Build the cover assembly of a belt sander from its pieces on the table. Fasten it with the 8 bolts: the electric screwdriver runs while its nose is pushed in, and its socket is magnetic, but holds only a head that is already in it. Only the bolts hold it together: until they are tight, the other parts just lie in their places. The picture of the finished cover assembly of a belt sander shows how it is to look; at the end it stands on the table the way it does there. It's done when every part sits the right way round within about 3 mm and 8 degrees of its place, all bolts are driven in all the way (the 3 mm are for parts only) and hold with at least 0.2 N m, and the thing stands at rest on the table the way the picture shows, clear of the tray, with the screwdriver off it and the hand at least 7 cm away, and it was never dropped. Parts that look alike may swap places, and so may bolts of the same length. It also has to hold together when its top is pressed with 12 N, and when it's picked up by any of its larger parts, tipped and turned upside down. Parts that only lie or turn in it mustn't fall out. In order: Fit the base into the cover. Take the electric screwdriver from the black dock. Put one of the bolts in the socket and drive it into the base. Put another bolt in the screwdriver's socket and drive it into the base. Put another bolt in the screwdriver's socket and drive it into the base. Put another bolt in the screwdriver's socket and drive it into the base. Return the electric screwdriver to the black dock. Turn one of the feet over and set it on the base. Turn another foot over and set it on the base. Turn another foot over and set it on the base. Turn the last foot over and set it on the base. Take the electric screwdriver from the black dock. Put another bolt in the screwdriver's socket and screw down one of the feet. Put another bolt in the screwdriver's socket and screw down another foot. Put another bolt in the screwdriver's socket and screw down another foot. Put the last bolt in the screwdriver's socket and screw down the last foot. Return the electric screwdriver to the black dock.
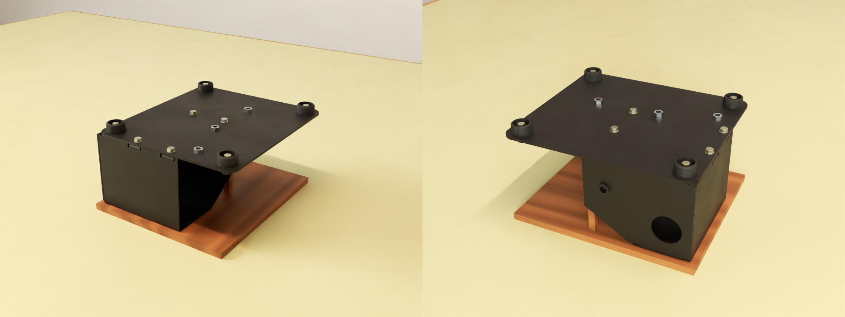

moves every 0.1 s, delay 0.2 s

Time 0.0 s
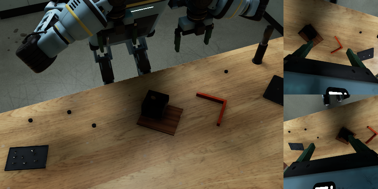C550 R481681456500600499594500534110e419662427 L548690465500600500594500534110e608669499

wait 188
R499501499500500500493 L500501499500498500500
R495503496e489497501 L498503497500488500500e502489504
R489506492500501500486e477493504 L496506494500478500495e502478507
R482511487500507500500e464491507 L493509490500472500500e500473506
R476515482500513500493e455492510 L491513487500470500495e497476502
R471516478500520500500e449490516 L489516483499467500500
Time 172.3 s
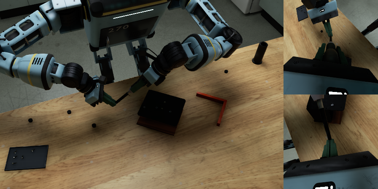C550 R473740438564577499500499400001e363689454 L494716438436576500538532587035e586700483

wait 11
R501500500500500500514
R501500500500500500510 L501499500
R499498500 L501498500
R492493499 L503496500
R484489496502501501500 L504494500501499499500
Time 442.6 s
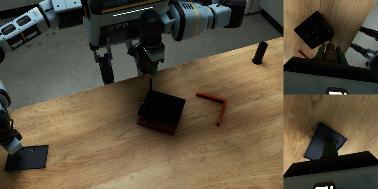C550 R383756388499600500425499566002e359687460 L510707451501600500458500591035e581661479

L500505500
hold
hold
hold
hold
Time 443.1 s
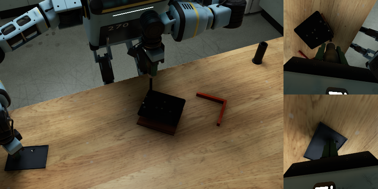C550 R383756388499600500425499566002e359687460 L510708451501600500458500591035e581661479

hold
hold
hold
Le499528495
L501505500
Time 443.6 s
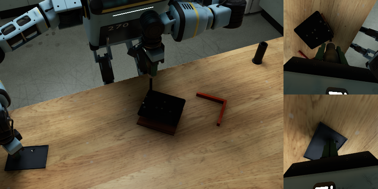C550 R383756388499600500425499566002e359687460 L510708451501600500458500591035e581661479

hold
hold
hold
hold
L500505500
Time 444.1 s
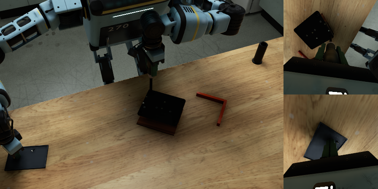C550 R383756388499600500425499566002e359687460 L510708451500600500458500591035e581667478

hold
L500505500
L501505500
hold
L500505500
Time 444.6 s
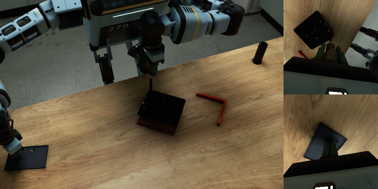C550 R383756388499600500425499566002e359687460 L510708451501600500458500591035e581668477

L500505500
hold
L501505500
hold
hold
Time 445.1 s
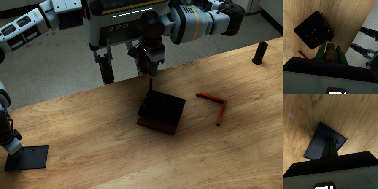C550 R383756388499600500425499566002e359687460 L510708451501600500458500591035e581668477

L500505500
hold
hold
hold
L501506500
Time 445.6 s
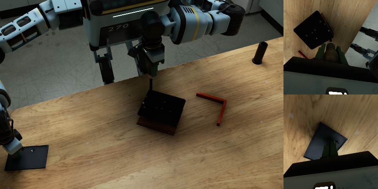C550 R383756388499600500425499566002e359687460 L510708451501600500458500591035e581668478

hold
hold
hold
hold
Le497519497
hold
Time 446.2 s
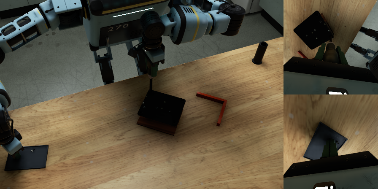C550 R383756389499600500425499566002e359687460 L510708451500600500458500591035e581668478

hold
hold
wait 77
R500499500 L500505500
R500494499 L500504500e501498500
R501487500 L500502501e501493501
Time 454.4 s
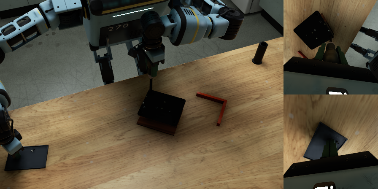C550 R383756389499600500425499566002e359687460 L510708451500600500458500591035e581672477

R507481504 L500500501500499500500e501491502
R514476508500498499500 L500500501500498500500e501490502
R524481516500489497500 L500501500501497500500e501492501
R533485521500481494500 L500500500501497500500e501491501
R538489524499476493500e494495507 L500498501
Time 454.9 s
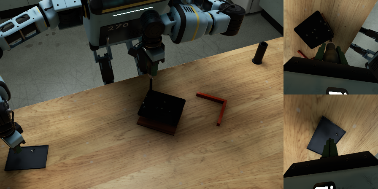C550 R386747390499600500424500565002e358684461 L510707451500600500457500590035e581668478

R540491524498473492500 L500496501e500489502
R541494524497471490500 L500493500
R541497525497470490500 L500491500
R541497524495468490500 L500490500500499501500
R540497523493467489500 L499490498500496502500
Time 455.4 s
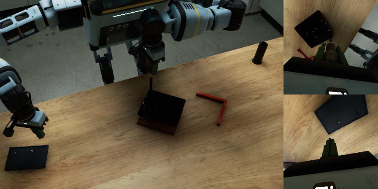C550 R406742402513599499404513524002e355682465 L510706451500600500454500589035e581663478

R540497524492467489500 L498491494500490506500
R541497524490467489500 L496492489501484510500
R541496524489468489500 L494494483502479513500
R541495524488468488500 L492497479503477515500
R540496524486469489500 L493503477504476516500
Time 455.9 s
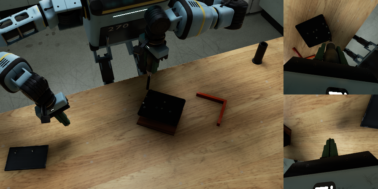C550 R431740416534594499416530455002e354682466 L509701448489599501439492579035e583663479

R540496524485470489500 L493510478506476516500
R540496524485472490500 L490516486508476517500
R541496524485473490500 L487519495509476517500
R540497523485475490500 L486518500510478516500
R538499521485478491500 L486514501511480515500e510522507
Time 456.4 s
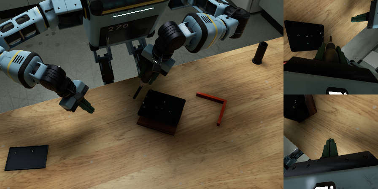C550 R454738429552586499461523411002e356685464 L504706438459591501417462542035e587673480

R532502517486481492500 L488510501511482514500
R525504512487484493500 L490508500510485512500
R517507507492490495500 L492505500507490508500
R510509504e506505495 L494505500504495504500
R504505501
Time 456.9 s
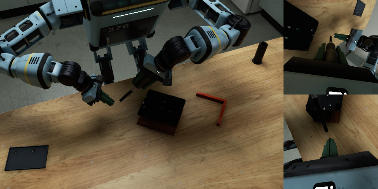C550 R472738437564577499499500400002e362693458 L497713438437578500422437503035e591685483

hold
hold
hold
R500500500
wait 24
L499500500
L498501500
L498502500
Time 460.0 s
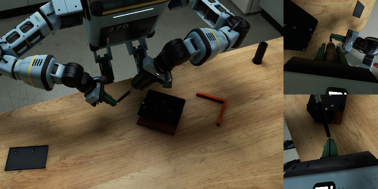C550 R474740438564577499500499400002e364695456 L496714438436577500423436500035e591687484

L498502500
L498502500496504501500
L499501500489512501500
L499501500484518500500
L499501499483521500500
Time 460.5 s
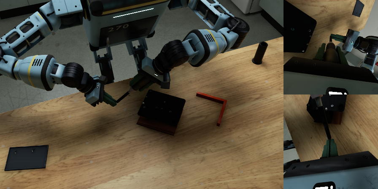C550 R474740438564577499500499400002e364695456 L495715438436576500424436507035e591688483

L499500499483521500500
L499499500482521500500
L498499501482521500500
L499500501482521500500
L499500501483521500500
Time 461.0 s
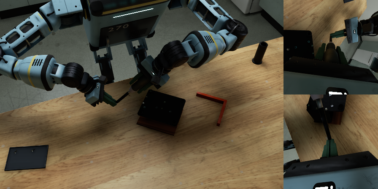C550 R474740438564577499500499400001e364694456 L494715438436577501436446555035e590690483

L500501501483521500500
L499501501483521500500
L499501500483521500500
L499500500483521500500
L499501500483522500500
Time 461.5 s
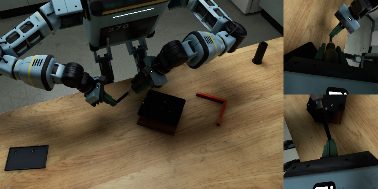C550 R474740438564577499500499400001e364695456 L494715438436577500465471589035e589693483

L499501500483521500500
L499501501483521500500
L499500501482521500500
L499501501483521500500
L499501500483522500500
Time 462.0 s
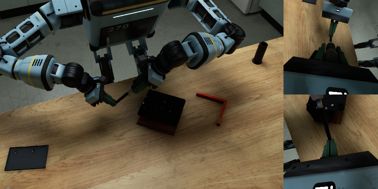C550 R474740438564577499500499400001e364695456 L494715438436577500505504600035e588695483

L499501500483522500500
L499500501486517500500
L499500501493509500500
hold
hold
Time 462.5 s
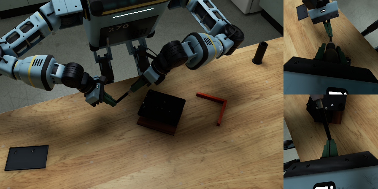C550 R474740438564577499500499400001e364695456 L494715438436577500538532587035e588696483

hold
Le494511500
hold
hold
hold
hold
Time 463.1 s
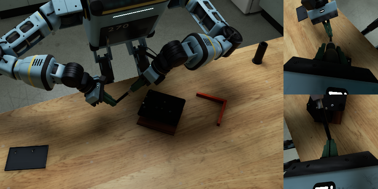C550 R474740438564577499500499400002e364694456 L494715438436577500539532586035e586699483

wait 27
R501499500500500500515
R501499500500500500510 L500500500
R499498499 L501499500
R493494499 L503496500
R485489497501502501500 L506493500501498498500
R474489492506508504500 L508491500505494494500
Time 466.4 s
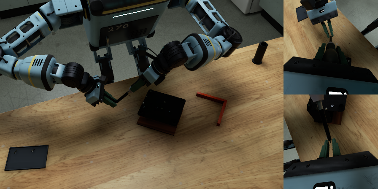C550 R474740438564577500500500400012e364694456 L494715438436577501539532586035e586699483

R463492485511514506500 L509489498508489491500
R457496479513518508500 L508486494510485487500
R454501477515521510500 L506483490512482484500
R452504475516524511500 L504481487512478483500
R453506474515526511500 L503481485510477482500
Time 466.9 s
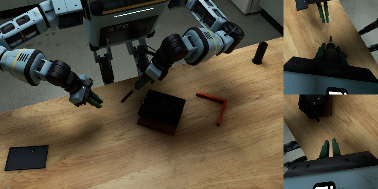C550 R458735432557582499481512403012e356686464 L498711437447585500529518594035e585690480

R453507474514528512500 L502481484509476482500
R452506474513530512500 L501483484507476482500
R452506473512531512500 L501487485505477482500
R453507473511531513500 L500492486503478484500
R453507474510531513500 L501500491501482487500
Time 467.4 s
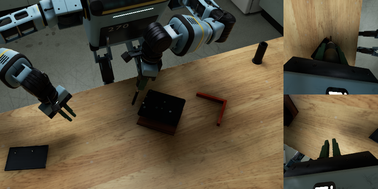C550 R431738418539592499432528432012e352681470 L500701428479598501487496599035e570670473

R453506474508531512500 L502507496500487490500e486488499
R454506474506531512500e502500496 L501508499500493495500
R453506473505530512500 L500505500
R454505473503528511500 L500502500
R456510475502526510500
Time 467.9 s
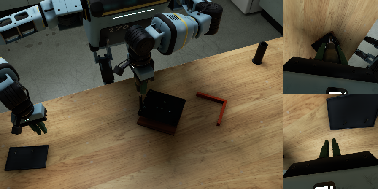C550 R404742405517599500402517489012e353681469 L500702424501600501458500591035e559661471

R459513477501523509500
R467517482500518507500
R482519490500509504500
R494517496
hold
